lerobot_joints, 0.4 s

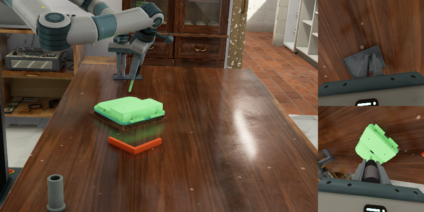R joints 56 55 -55 95 -81 94 57, 555 -312 199, -20 41 -89, -39 -86 -31, 35. L joints 51 53 -78 112 -119 81 -39, 490 293 22, -1 -1 -100, -99 14 1, 12. Torso joints 772. Base. Camera 543 -1973 654, 6 94 -33, 100 -5 4
{"right_j1.pos": 56.4, "right_j2.pos": 54.8, "right_j3.pos": -54.7, "right_j4.pos": 95.1, "right_j5.pos": -81.3, "right_j6.pos": 93.7, "right_j7.pos": 57.1, "right_grip.pos": 27, "left_j1.pos": 50.8, "left_j2.pos": 53.1, "left_j3.pos": -77.9, "left_j4.pos": 112.3, "left_j5.pos": -118.8, "left_j6.pos": 80.5, "left_j7.pos": -39.0, "left_grip.pos": 9, "t1.pos": 771.7, "forward.pos": 0.0, "left.pos": 0.0, "turn_left.pos": 0.0}

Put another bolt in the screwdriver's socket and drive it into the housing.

{"right_j1.pos": 54.2, "right_j2.pos": 51.6, "right_j3.pos": -54.9, "right_j4.pos": 111.4, "right_j5.pos": -86.9, "right_j6.pos": 85.1, "right_j7.pos": 74.0, "right_grip.pos": 20, "left_j1.pos": 50.7, "left_j2.pos": 53.0, "left_j3.pos": -79.0, "left_j4.pos": 111.1, "left_j5.pos": -119.2, "left_j6.pos": 79.1, "left_j7.pos": -45.6, "left_grip.pos": 21, "t1.pos": 771.8, "forward.pos": 0.1, "left.pos": 0.0, "turn_left.pos": 0.0}
